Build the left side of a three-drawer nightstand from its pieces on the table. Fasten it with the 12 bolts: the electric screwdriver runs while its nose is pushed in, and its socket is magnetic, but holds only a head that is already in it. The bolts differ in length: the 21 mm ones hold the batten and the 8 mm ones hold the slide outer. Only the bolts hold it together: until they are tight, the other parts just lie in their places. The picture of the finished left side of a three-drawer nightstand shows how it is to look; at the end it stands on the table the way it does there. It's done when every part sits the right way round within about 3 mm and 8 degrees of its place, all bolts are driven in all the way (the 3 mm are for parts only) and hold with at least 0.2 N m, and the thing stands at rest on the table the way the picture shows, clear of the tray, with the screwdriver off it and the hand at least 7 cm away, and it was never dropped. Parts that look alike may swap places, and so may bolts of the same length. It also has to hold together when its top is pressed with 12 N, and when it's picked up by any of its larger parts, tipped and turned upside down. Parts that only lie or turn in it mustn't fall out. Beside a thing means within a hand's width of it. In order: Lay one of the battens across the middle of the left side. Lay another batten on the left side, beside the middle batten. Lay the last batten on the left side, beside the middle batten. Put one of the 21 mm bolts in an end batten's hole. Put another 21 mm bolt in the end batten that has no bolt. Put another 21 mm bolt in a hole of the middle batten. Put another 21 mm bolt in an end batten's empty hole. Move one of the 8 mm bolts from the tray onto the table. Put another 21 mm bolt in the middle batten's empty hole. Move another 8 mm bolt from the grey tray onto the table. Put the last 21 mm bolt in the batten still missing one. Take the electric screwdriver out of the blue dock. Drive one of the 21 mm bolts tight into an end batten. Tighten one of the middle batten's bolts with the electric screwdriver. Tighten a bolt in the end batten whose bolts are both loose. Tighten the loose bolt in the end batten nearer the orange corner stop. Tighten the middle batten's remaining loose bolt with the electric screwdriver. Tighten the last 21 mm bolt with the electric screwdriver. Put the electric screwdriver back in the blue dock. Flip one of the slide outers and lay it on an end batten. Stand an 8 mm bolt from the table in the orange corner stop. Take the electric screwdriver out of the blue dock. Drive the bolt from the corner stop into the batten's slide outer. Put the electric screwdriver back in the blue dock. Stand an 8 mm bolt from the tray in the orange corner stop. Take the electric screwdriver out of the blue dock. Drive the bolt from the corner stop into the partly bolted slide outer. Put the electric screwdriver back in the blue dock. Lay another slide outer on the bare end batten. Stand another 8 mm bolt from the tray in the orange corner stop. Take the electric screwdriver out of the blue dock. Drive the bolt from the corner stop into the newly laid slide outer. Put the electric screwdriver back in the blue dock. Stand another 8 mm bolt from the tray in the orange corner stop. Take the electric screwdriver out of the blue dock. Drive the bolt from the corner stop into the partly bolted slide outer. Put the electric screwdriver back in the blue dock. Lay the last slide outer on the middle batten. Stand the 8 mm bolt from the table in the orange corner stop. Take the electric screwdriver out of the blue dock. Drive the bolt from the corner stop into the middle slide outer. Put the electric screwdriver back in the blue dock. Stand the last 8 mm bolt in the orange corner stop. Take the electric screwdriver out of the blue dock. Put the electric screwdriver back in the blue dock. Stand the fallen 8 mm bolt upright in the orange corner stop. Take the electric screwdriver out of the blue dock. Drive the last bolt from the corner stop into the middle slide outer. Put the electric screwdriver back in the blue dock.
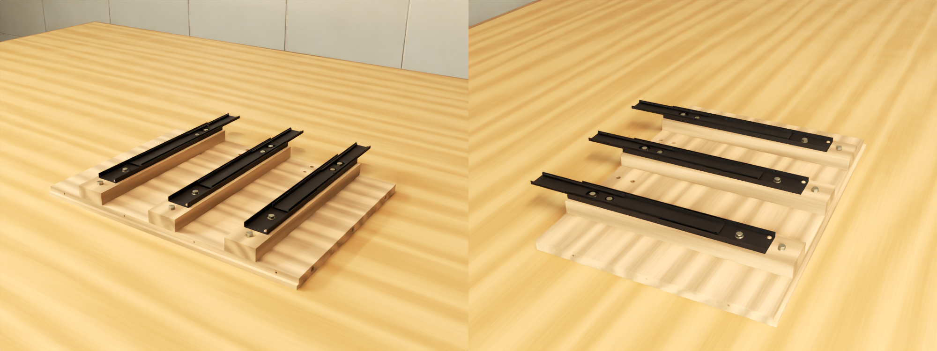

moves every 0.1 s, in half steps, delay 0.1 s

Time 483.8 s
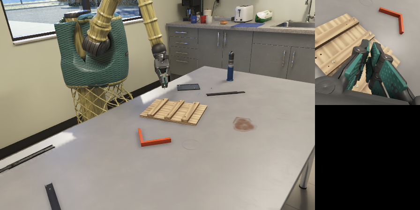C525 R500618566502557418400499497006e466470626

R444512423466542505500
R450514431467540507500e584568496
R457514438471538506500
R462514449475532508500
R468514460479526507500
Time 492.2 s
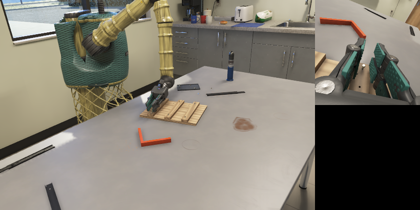C525 R483638544459524412410500543013e500507619

hold
hold
hold
hold
hold
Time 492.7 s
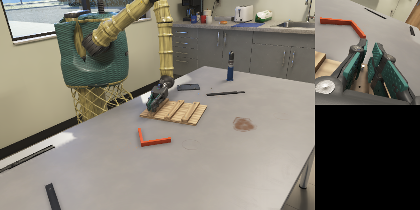C525 R483638544459524412410500543014e500507619

hold
hold
hold
hold
hold
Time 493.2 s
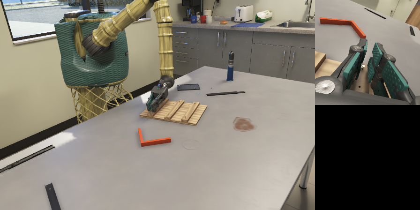C525 R483638544459524412410500543014e500507619

hold
hold
hold
hold
hold
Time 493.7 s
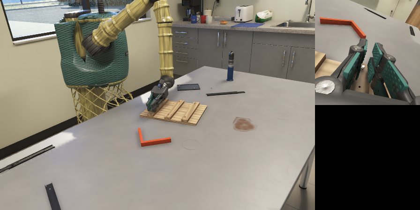C525 R483638544459524412410500543014e500507619

hold
hold
hold
hold
hold
